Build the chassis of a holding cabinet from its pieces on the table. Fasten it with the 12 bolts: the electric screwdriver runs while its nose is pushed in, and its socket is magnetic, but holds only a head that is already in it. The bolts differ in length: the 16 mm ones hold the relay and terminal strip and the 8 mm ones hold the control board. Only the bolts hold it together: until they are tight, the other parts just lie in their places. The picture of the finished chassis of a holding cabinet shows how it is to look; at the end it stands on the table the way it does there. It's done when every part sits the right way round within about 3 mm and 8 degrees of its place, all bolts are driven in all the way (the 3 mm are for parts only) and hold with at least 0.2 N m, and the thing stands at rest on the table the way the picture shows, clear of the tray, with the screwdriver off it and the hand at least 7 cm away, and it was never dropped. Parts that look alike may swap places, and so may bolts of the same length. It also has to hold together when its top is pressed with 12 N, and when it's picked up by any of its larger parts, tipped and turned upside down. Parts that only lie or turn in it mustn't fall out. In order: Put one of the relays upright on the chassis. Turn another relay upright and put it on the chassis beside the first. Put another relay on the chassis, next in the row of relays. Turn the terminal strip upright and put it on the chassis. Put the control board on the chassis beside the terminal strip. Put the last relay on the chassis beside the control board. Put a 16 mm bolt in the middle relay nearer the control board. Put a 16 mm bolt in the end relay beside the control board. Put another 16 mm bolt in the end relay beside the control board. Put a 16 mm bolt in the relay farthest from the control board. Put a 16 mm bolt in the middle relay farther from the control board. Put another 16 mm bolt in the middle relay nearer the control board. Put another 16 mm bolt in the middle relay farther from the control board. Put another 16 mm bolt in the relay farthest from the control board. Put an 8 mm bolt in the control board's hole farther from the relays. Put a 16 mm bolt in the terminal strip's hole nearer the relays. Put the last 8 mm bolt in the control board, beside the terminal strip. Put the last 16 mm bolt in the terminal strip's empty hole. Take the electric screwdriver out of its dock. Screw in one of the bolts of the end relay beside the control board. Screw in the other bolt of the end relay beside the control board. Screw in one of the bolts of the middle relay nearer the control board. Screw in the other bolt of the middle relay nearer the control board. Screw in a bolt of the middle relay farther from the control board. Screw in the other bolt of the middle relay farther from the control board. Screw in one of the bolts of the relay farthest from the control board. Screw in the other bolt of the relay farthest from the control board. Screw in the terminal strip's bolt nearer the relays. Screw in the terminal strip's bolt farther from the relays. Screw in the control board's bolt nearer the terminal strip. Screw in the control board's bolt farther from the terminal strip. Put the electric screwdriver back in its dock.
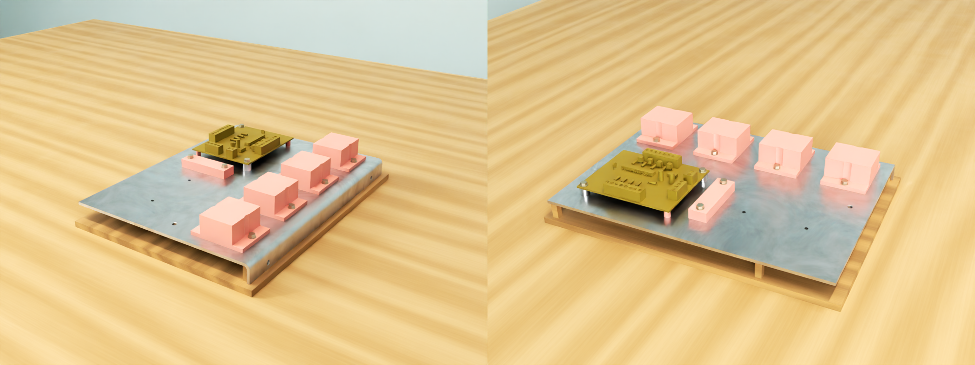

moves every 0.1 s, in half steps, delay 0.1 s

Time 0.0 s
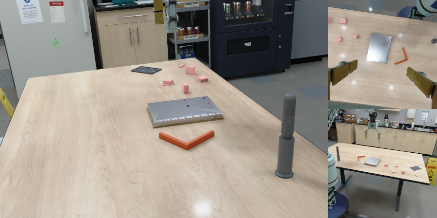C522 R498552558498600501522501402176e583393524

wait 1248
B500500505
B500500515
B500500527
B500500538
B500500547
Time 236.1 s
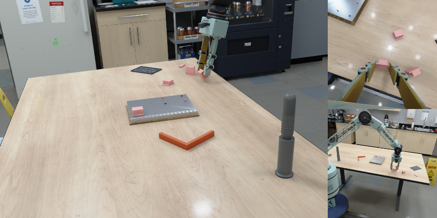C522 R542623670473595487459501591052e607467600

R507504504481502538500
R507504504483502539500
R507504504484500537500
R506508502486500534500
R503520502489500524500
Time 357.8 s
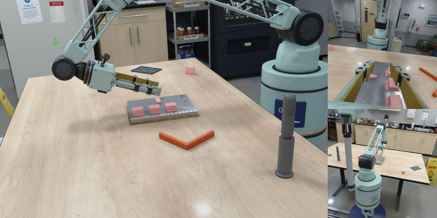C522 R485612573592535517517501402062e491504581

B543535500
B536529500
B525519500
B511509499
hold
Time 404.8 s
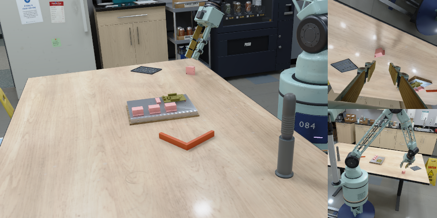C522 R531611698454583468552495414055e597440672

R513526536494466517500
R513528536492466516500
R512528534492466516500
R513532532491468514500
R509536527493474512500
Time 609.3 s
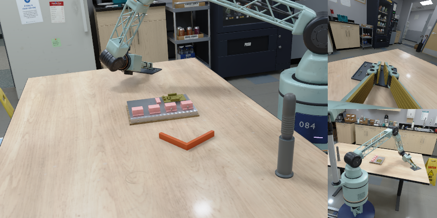C522 R471631729544535583588500453011e501508635

hold
hold
hold
R500500500500500500489
hold
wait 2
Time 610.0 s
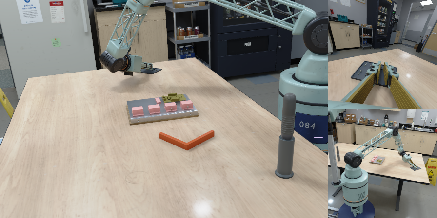C522 R471631729544535583588500453011e501509635

hold
hold
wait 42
R500492500
R499482497
R502468482496498502500
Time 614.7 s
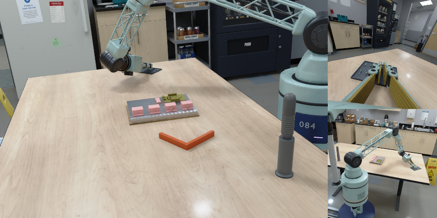C522 R471631729544535583588500453006e501509635

R506462461490496505500
R511460434483492508500
R515468413476492511500
R518470400472492511500
R519472399470492510500
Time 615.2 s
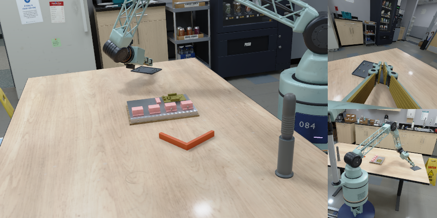C522 R473622717536543583591501459006e507491627

R519470399469494509500
R516470399469494509500
R515472398467494507500
R516474399467492507500
R516478399467492507500
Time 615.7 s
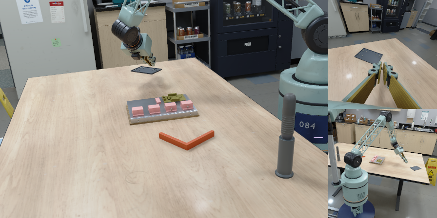C522 R478615691524564573595500469006e522465613

R516478399467492507500
R516480399468490506500
R519482399466490505500
R518486400466490505500
R518488400465490504500
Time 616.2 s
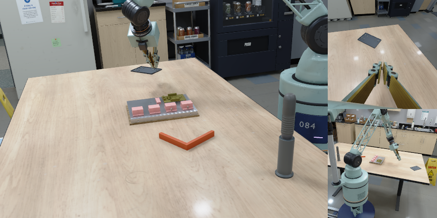C522 R483610665512581558598500479006e539446603

R518492397466490502500
R518494397466490502500
R516496399466490502500
R516494399464488501500
R515498398465488499500
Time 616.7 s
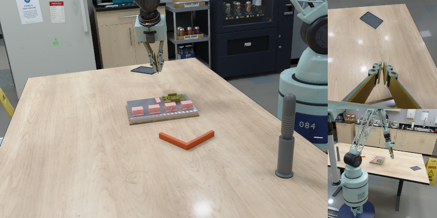C522 R488608637504594535600499490006e555433596

R515502398465488499500
R514504400465490499500
R515504401465488499500
R514508400463488498500
R515510398464488496500
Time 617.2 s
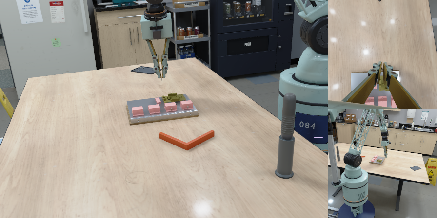C522 R492608614501599514600499501006e560430594

R512510399464488496500
R512512399464488496500
R513516401464488496500
R511522408467490496500
R507538436476492497500
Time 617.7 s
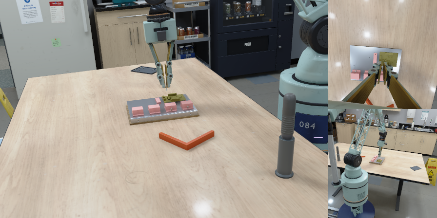C522 R496611588504599490599497512006e559430591

R503552466485496498500
R499548490
R498532499
R498516499
R498506499
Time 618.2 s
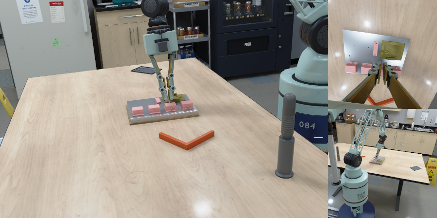C522 R497621580507597479599496516006e550436592

hold
hold
hold
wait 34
R501504498
R501506498
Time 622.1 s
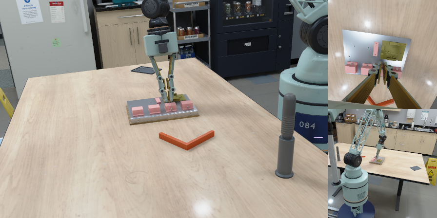C522 R497621579507598479599497516006e549437592

R501506498
R500504500
R500504500
R500504500
hold
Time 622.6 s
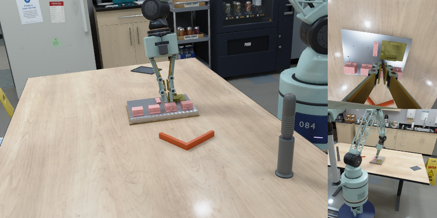C522 R497623579507598479599497516006e548437592

hold
hold
hold
R500502500
hold
R500504500
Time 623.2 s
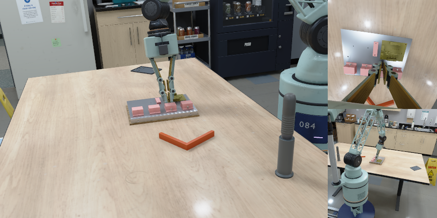C522 R497623579507598479599497516006e548438592

R500506500
R500510500
R500510500
hold
hold
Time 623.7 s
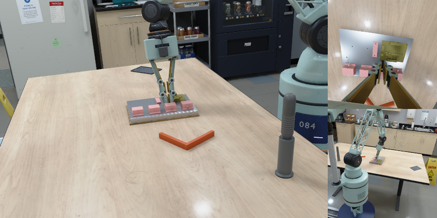C522 R497625579507598479599497516006e547439592

hold
hold
hold
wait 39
R500500500500500500515
R500500500500500500506
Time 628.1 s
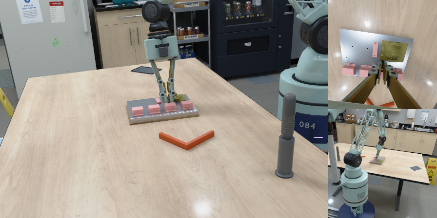C522 R497625579507598479599497516006e547439592

hold
hold
hold
hold
R500498500
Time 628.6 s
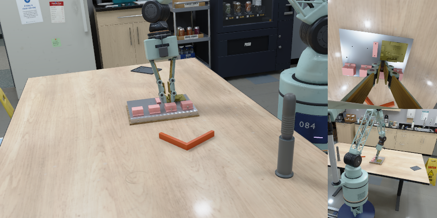C522 R497625579507598479599497516012e547439592

R499490502
R497480505
R496462514502504501500
R495450523504510500500
R496456536507522500500
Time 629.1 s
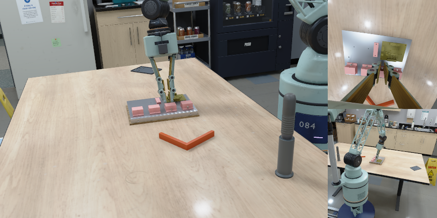C522 R497621580506598479599497515012e550436592

R494474543512532500500
R495486549513536499500
R494488546514538500500
R493490548515538498500
R496490547515538498500
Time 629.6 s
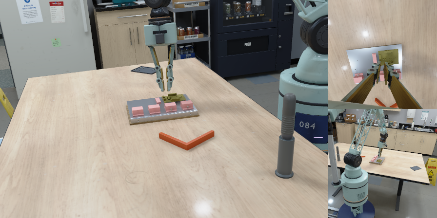C522 R495613591501599486599497488012e558431595

R495490549517538496500
R495490549517538496500
R492492550516538494500
R492494550514538492500
R491494548515538491500
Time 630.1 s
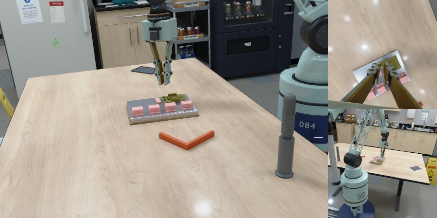C522 R494611603501600497590498456012e559430596

R493494548515538491500
R492494550515538491500
R492494550514538490500
R491494548512536489500
R492496550512536489500
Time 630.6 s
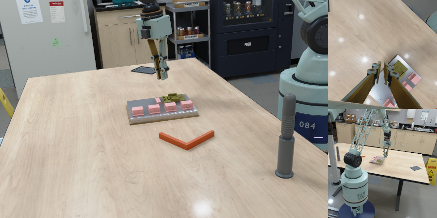C522 R492609615509599505569497428012e555433599

R491496551512538489500
R490496550510538488500
R490498550509538486500
R490500550509536486500
R491500551509536486500
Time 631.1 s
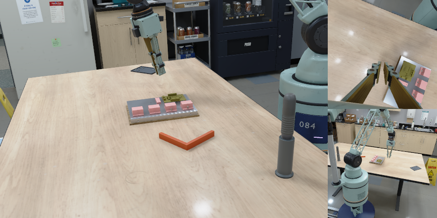C522 R489607628522597507541497409012e548439606

R491500551507536485500
R491500551504538486500
R493500552504538486500
R493502552502538485500
R490504553501536484500
